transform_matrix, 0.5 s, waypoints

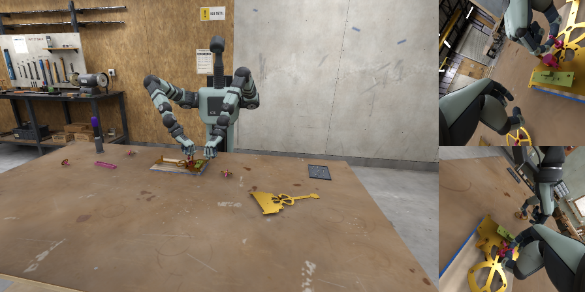R 522 -141 62, -1 0 -100, 45 89 0, 0, tips 14 30 90, 16 45 92, 5 37 56, -8 35 50. L 585 -21 70, 21 6 -98, -79 59 -13, 8, tips 15 -25 91, 15 -54 92, 5 -36 62, -8 -34 55. Base. Camera 1648 56 526, -94 -3 -34, -3 100 0
right matrix: -0.894 0.448 -0.011 0.522 0.448 0.894 0.001 -0.141 0.011 -0.004 -1.000 0.062; gripper: 0.000; thumb: 0.014 0.030 0.090; index: 0.016 0.045 0.092; middle: 0.005 0.037 0.056; ring: -0.008 0.035 0.050
left matrix: -0.571 -0.795 0.206 0.585 -0.803 0.593 0.062 -0.021 -0.172 -0.130 -0.977 0.070; gripper: 0.008; thumb: 0.015 -0.025 0.091; index: 0.015 -0.054 0.092; middle: 0.005 -0.036 0.062; ring: -0.008 -0.034 0.055
base: 0.000 0.000 0.000

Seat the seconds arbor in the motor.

right matrix: -0.894 0.448 -0.009 0.528 0.448 0.894 0.003 -0.136 0.009 -0.002 -1.000 0.055; thumb: 0.015 0.032 0.089; index: 0.016 0.043 0.090; middle: 0.005 0.037 0.057
left matrix: -0.571 -0.794 0.206 0.585 -0.802 0.593 0.063 -0.021 -0.172 -0.129 -0.977 0.070; thumb: 0.014 -0.024 0.091; ring: -0.008 -0.034 0.056
